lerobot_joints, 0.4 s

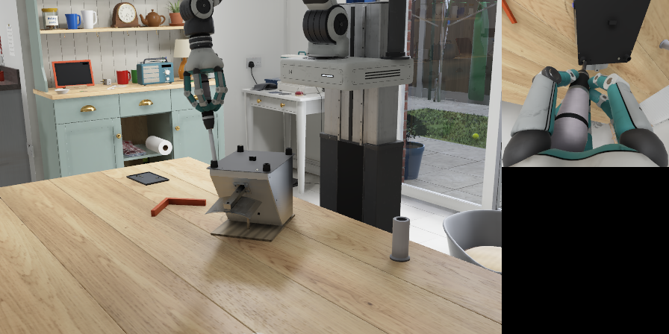R joints -10 27 106 15 46 -72, 574 136 345, 1 19 -98, 31 93 18, 19, tips 0 -31 149, 17 -3 146, 5 9 141, -7 10 143, -17 4 144. Torso joints 835. Base. Camera 1339 1481 571, -54 -81 -24, -83 56 -2
{"j1.pos": -9.7, "j2.pos": 26.8, "j3.pos": 105.9, "j4.pos": 15.0, "j5.pos": 45.8, "j6.pos": -72.4, "grip.pos": 12, "thumb_x.pos": 0.0, "thumb_y.pos": -30.7, "thumb_z.pos": 149.1, "index_x.pos": 16.6, "index_y.pos": -3.2, "index_z.pos": 146.0, "middle_x.pos": 4.6, "middle_y.pos": 8.5, "middle_z.pos": 141.1, "ring_x.pos": -6.5, "ring_y.pos": 9.6, "ring_z.pos": 142.9, "little_x.pos": -17.5, "little_y.pos": 3.6, "little_z.pos": 144.3, "t1.pos": 834.8, "forward.pos": 0.0, "left.pos": 0.0, "turn_left.pos": 0.0}

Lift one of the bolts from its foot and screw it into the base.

{"j1.pos": -12.0, "j2.pos": 27.2, "j3.pos": 104.4, "j4.pos": 10.1, "j5.pos": 47.2, "j6.pos": -66.5, "grip.pos": 2, "thumb_x.pos": -1.0, "thumb_y.pos": 2.5, "thumb_z.pos": 130.6, "index_x.pos": 1.0, "index_y.pos": -2.7, "index_z.pos": 138.4, "middle_x.pos": -4.7, "middle_y.pos": -1.3, "middle_z.pos": 132.1, "ring_x.pos": 4.5, "ring_y.pos": -3.3, "ring_z.pos": 130.9, "little_x.pos": 6.6, "little_y.pos": -16.3, "little_z.pos": 133.2, "t1.pos": 834.9, "forward.pos": -0.2, "left.pos": 0.0, "turn_left.pos": 0.0}
